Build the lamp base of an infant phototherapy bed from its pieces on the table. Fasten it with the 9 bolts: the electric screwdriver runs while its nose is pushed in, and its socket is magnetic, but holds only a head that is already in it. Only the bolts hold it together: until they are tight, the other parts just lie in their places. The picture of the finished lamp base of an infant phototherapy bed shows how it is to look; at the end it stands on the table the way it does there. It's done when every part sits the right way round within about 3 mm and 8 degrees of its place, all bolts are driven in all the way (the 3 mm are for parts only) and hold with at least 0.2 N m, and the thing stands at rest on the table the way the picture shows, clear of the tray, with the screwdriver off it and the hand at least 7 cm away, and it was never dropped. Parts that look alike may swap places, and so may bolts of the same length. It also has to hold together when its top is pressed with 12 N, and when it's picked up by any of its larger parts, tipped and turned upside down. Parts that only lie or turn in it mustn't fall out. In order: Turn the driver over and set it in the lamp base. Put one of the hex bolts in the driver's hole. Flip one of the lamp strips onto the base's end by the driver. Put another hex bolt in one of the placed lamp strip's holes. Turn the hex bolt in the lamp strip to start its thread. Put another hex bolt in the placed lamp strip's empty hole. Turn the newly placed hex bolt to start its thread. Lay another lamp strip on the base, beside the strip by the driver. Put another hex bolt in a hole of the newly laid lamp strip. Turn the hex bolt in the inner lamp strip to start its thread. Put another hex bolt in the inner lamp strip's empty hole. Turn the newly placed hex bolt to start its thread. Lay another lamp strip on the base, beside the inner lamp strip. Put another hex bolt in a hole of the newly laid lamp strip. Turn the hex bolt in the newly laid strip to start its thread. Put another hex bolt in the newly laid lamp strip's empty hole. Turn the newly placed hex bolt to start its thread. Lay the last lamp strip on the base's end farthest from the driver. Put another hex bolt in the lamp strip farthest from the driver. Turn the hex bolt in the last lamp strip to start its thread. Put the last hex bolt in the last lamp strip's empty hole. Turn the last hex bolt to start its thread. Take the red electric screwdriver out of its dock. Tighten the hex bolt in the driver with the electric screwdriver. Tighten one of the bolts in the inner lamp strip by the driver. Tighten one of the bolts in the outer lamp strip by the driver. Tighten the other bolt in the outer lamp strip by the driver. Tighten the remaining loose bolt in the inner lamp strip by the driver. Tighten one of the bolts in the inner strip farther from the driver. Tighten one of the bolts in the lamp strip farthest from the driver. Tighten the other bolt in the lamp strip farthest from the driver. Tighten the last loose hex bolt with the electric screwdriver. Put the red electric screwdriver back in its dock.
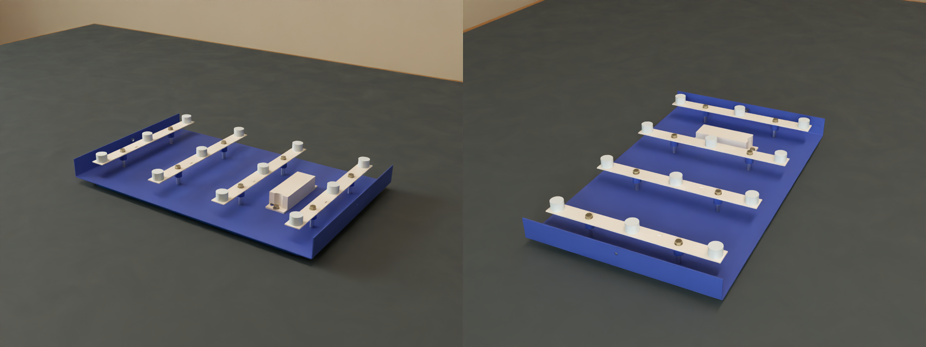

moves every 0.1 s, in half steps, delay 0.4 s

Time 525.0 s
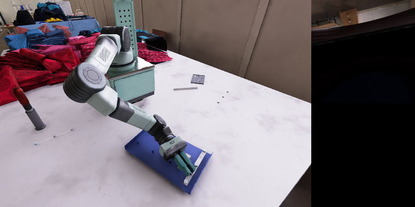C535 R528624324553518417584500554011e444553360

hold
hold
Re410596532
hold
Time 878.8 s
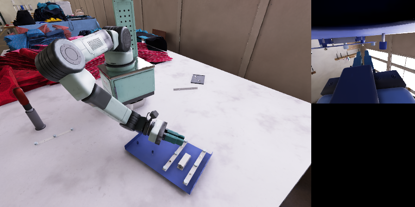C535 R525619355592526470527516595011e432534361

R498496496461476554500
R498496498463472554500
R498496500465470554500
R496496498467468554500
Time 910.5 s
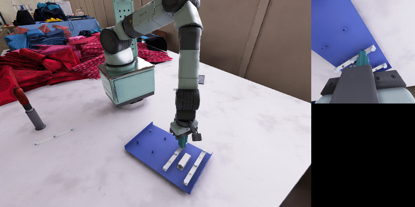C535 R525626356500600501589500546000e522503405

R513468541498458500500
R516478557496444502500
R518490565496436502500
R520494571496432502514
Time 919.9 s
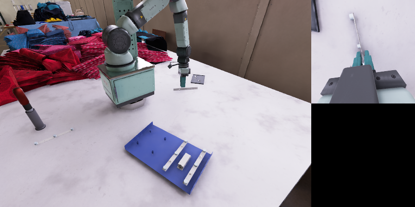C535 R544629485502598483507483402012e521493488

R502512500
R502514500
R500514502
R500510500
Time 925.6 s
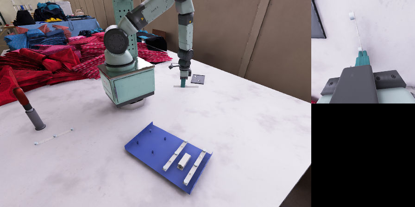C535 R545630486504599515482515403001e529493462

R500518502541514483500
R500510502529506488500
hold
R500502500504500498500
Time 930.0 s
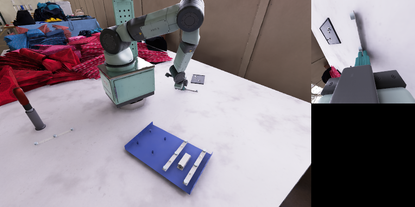C535 R545634487527579555466562429003e534514421

R493482484
R491466481e481462487
R491458481
R491462485
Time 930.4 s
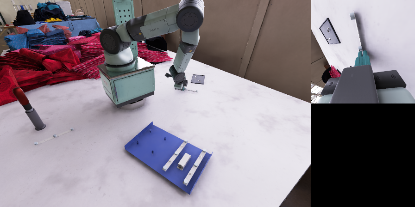C535 R544634485527579555466562429003e534514420

R495478490
hold
R500498500
hold
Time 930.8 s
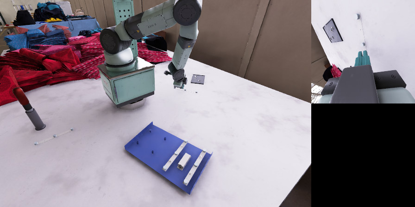C535 R542627482527579555466561429003e530507417

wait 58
R500498500
R500492500
R500480500
R500470500
R504468502494500504500
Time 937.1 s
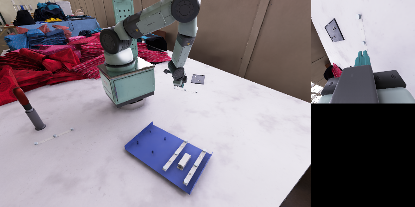C535 R542625481527579555466561429003e528504415

R508472502483500509524
R514490505469500514500
R520508505457500519500
R521526509448498525500
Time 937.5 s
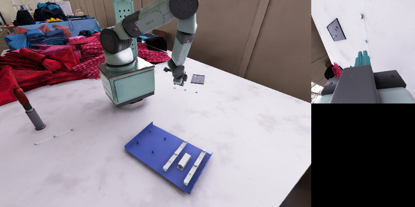C535 R542621481527579555465561429003e526498416

R523534509446500527500
R521536509452500523500
R520536507461500518500
R512532503471500512500
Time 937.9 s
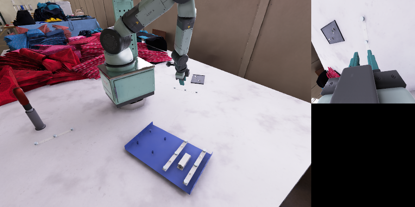C535 R544620482519590539461543419027e526489434

R506522500484500507500
R502512498
hold
R500502500
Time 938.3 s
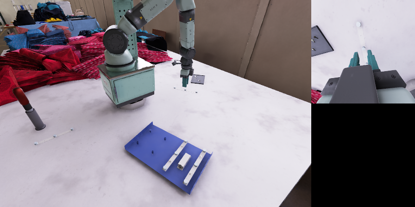C535 R549626484503600507457508410027e526490466

hold
hold
hold
hold
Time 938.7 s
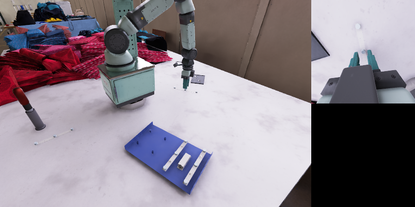C535 R549630484500600500457500410027e527493473

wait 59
R500502500
R500506500
R500510500
R500510500
R500508500
R500508500
R500510500
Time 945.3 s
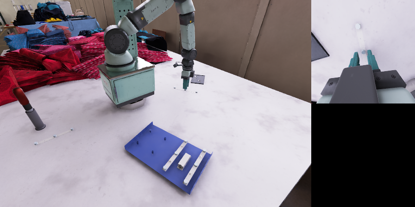C535 R549630484500600500457500410027e527494473

R500510500
R500508500
R500508500
R500510500
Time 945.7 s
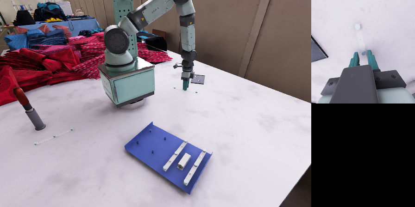C535 R549632484500600500457500410027e528495474

R500510500
R500506500
hold
hold
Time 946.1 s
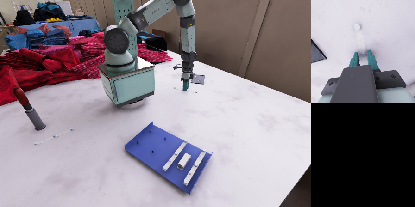C535 R549634484500600500457500410027e529497474

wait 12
R500500500500500500494
hold
hold
hold
R500500500500500500494
hold
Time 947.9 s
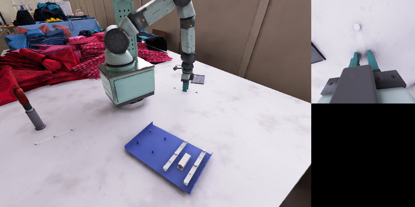C535 R549635484500600500457500410027e529498474

R500500500500500500494
hold
R500500500500500500496
hold
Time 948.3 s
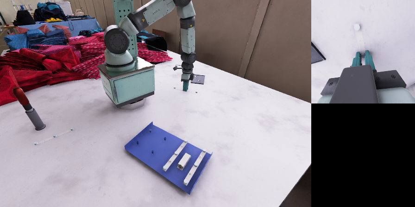C535 R549635484500600500457500410015e529498474

R500500500500500500496
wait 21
R500500500500500500492
R500498500
R500494500
R502480502
R502468502
R501456492500496500500
R498452476500490500500
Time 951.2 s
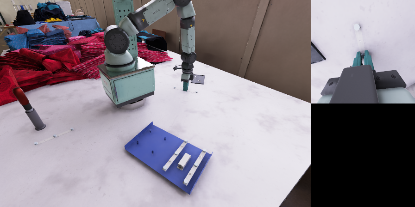C535 R549635484500600500457500410012e529498474

R497456452500480500500
R494466432500470500500
R494474411500462500500
R492480399500456500500
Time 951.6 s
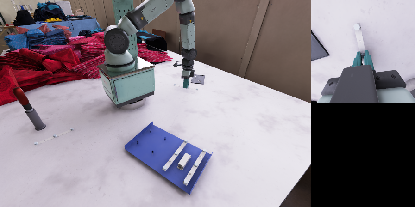C535 R549628483501600500459500409012e527493473

R489484395500454502500
R487484391500452502500
R485486395500454500500
R479486392500452500500
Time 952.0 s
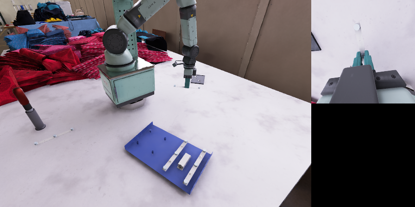C535 R548621468501600501480501402012e524486460

R474486398500454500500
R470488396498454500500
R470492402500454500500
R468494402500452500500
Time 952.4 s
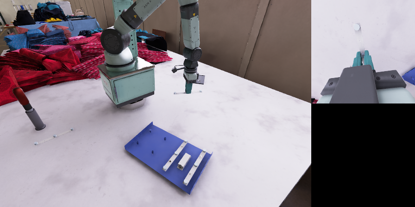C535 R546618446500600501514501401012e522482440

R464496402500452500500
R460496403500454500500
R456500407500460500500
R452502405500464500500
